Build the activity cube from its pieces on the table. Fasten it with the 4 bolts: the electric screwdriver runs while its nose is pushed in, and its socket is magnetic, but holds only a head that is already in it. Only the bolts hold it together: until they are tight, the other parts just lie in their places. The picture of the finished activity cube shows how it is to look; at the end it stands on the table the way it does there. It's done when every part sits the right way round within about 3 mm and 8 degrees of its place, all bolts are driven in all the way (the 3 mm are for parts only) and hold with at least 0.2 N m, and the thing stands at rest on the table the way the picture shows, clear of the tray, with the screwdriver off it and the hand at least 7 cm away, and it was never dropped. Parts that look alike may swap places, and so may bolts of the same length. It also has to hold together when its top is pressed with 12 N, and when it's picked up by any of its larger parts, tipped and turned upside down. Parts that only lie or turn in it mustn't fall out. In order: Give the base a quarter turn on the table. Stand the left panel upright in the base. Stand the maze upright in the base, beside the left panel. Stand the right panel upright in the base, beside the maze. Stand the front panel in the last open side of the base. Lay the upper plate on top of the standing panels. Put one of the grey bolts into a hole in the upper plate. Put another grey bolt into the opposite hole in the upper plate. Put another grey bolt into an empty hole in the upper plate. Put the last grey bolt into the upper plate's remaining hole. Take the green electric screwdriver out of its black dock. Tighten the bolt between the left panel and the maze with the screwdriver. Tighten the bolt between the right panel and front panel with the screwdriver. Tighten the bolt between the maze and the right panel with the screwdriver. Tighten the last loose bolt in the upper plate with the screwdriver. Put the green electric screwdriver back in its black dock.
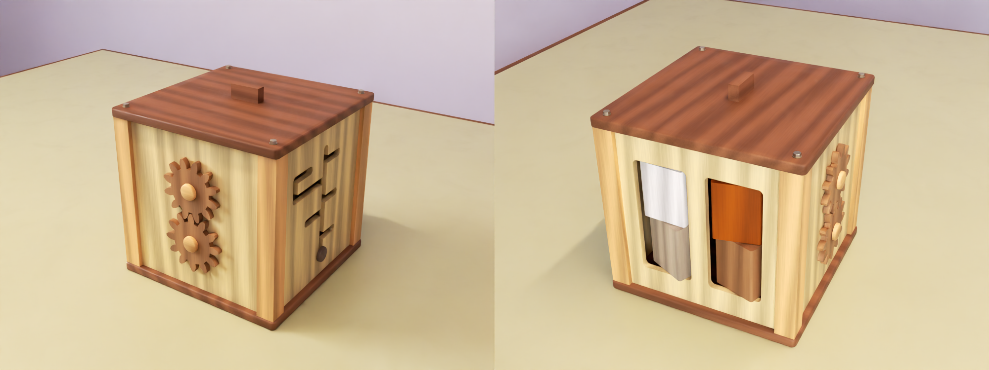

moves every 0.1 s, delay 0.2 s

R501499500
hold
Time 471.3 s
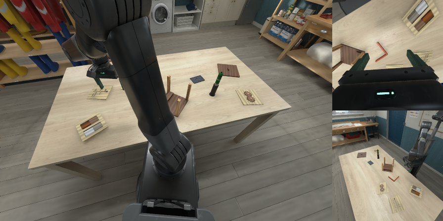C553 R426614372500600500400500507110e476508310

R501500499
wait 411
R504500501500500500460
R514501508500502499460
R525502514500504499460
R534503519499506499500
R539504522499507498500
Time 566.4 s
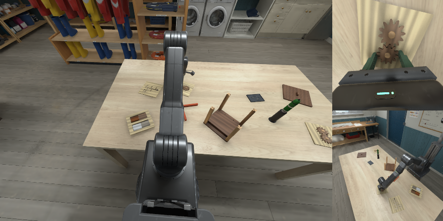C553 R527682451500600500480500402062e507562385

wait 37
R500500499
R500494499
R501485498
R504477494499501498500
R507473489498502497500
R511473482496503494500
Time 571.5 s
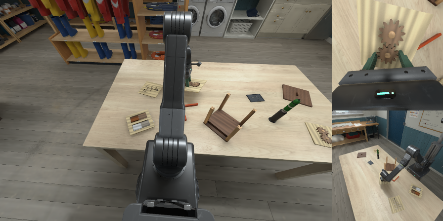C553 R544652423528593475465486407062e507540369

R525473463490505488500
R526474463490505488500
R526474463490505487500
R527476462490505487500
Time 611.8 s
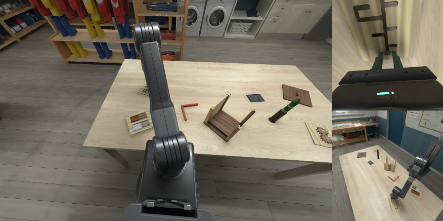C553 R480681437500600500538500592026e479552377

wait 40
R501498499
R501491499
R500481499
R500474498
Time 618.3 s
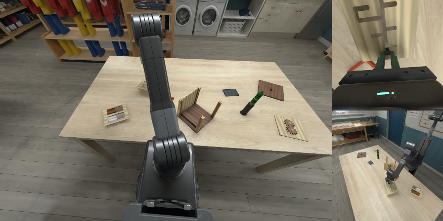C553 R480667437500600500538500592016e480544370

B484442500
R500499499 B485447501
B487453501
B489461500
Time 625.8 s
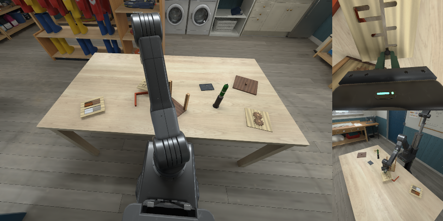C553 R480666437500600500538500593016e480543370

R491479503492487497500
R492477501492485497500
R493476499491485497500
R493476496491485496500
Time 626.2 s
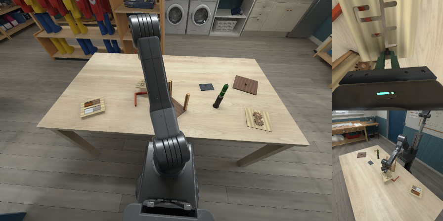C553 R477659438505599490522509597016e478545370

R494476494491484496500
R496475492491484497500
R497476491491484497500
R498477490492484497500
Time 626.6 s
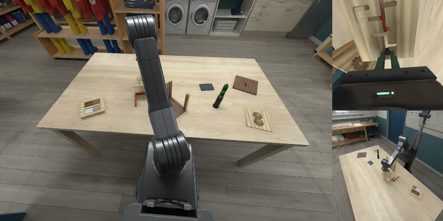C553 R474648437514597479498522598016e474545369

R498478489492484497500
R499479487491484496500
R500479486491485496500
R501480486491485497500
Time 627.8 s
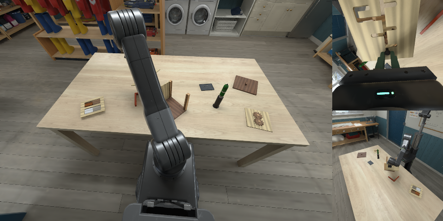C553 R474622420552578467442561554016e466537359

R505488486491485496500
R505489487490485495500
R505490487490485495500
R505492487491485496500
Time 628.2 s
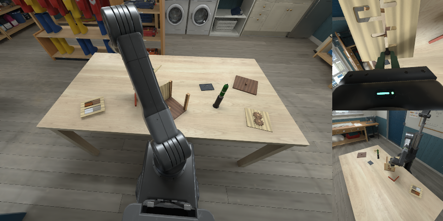C553 R475617415563571470437570533016e464534355

R506492487491485496500
R506493488490485495500
R506494489490485495500
R506495489490485496500
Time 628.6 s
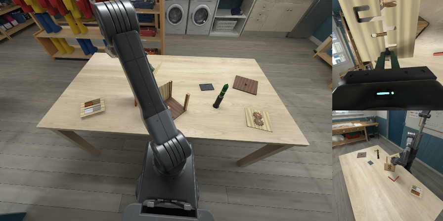C553 R478614409576561477438578503016e463531350

R506495489490486495500
R505496490490486495500
R505497490490485495500
R506498490490485495500
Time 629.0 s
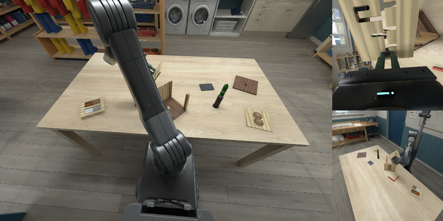C553 R480612405584553486445581480016e462528345

R505499491490485495500
R505500492490486495500
R505500491490486495500
R505501491490486495500
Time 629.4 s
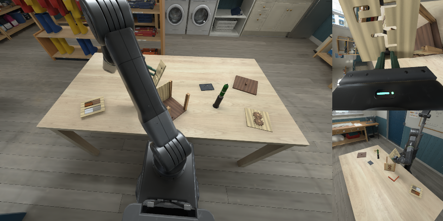C553 R481612402589545498459580456016e461526341

R504502492490486495500
R504503492489486495500
R504503491489486495500
R504504491490486495500
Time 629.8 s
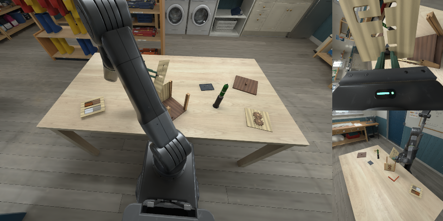C553 R483613398592538513479573434016e461524338

R504505491489486495500
R503506490489486495500
R503507490489486495500
R503507490489486495500
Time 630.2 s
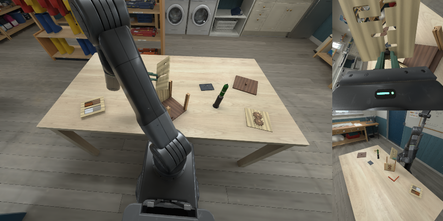C553 R484615395590535526498563422016e460522334

R502508490489487496500
R502509489489487496500
R503509488488487495500
R503509487488487495500
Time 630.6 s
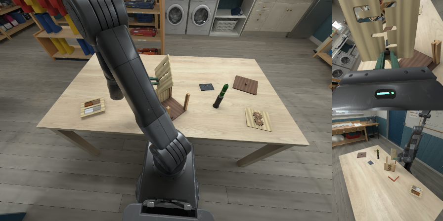C553 R485620390585534540523546414016e460521331

R503510487488487495500
R503512487488487495500
R503512486488487496500
R503512484488488496500
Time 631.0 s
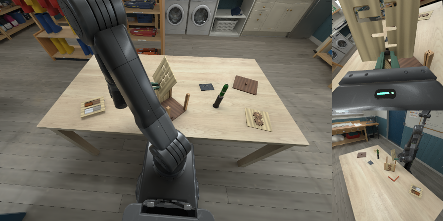C553 R486624386579535550541529414016e460520329

R504511483488488496500
R504510485489489496500
R503509486490491497500
R502506490493494498500
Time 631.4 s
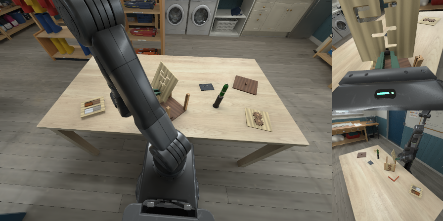C553 R487630378571541558560508421016e460519326

R502502496
hold
R501500500
hold
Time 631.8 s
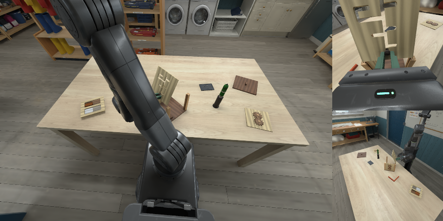C553 R487632376568543559565502424016e460518325

hold
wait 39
R500501500501500500500
R500503500502500500500
R500504500502499500500
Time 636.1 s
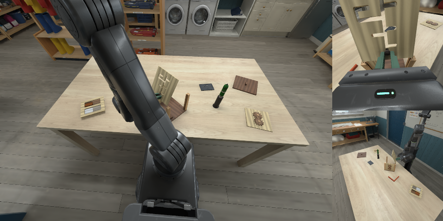C553 R487632376568543559565503424016e459519326

R501504500502499501500
R501504499
R501503499
R501502500
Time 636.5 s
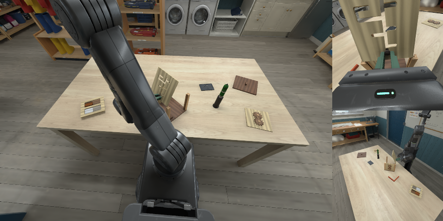C553 R487634376567542561565505424016e457520328

R502502500
R502502500500499500500
R502501499
R502500498
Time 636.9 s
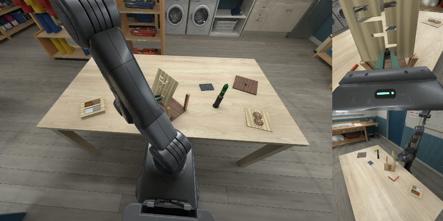C553 R488635376567542561566505425016e457521329

R502499498
R502500499500500499500
R502501499499501498500
R501501499498501498500
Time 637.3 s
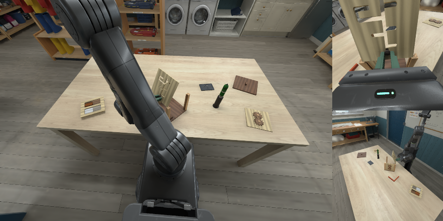C553 R488635375567542561566505425016e456521329

R501501499498501499500
R501500500
hold
hold
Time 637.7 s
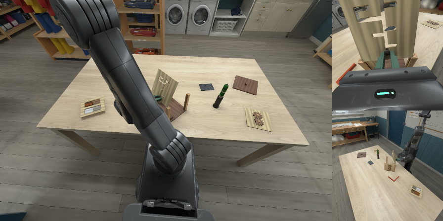C553 R488636375569542560565501424016e456522330

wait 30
R501499500501500498500
R501499500503500497500
R500500500505500495500
R500500499506500493500
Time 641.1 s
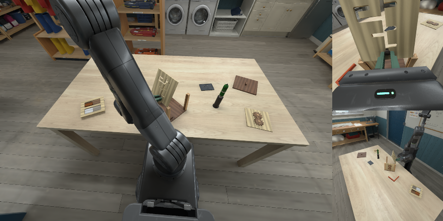C553 R488636376569539560565501424016e454523330

R501500500507500492500
R501500500506500492500
R501500500506500492500
R501500500507500492500
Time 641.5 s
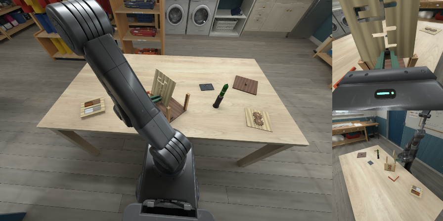C553 R488635375573527563565501424016e445531334

R501500500507500492500
R501501500507500491500
R501502499507500491500
R500502499507500492500
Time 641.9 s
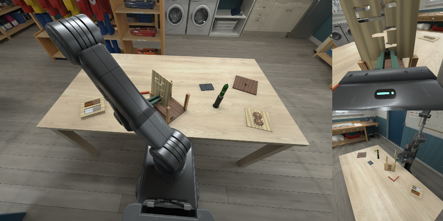C553 R487636375575509565566501424016e436541338

R501502499505500495500
R501502499502500498500
R501501500501500499500
hold
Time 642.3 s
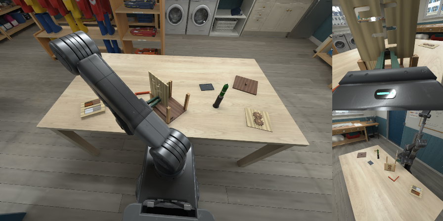C553 R487636374575498566566501425016e430549341

hold
hold
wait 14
R501503500
R501507499
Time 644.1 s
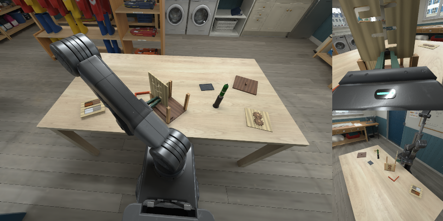C553 R487637374575497566566501425016e429549341

R501512500
R501515500499500501500
R502520500
R502524500499500501500
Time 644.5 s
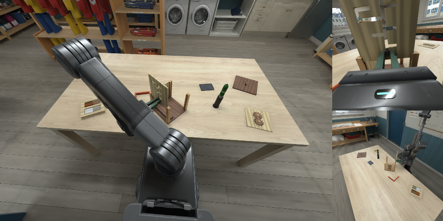C553 R487642374575498566566501425016e427555343

R501527500
R502528499499500502500
R502529499
R501529500
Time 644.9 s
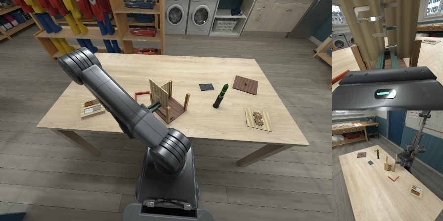C553 R487652374575499566566501425016e421567347

R501529500499501502500
R501528500497500504500
R501525500494500506500
R501521500493500508500
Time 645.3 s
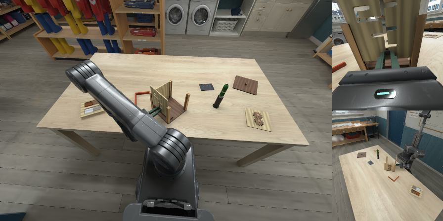C553 R487667374576503565565501424016e418579350

R502517499493500509500
R502514500493500508500
R501510500494500507500
R501507500496500505500
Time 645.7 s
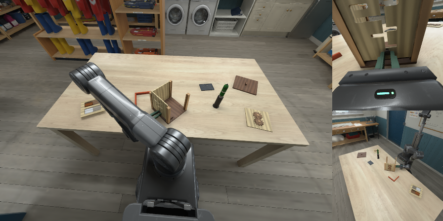C553 R487674374574516565565502424016e420579352

R501504500
R502501500499500501500
hold
hold
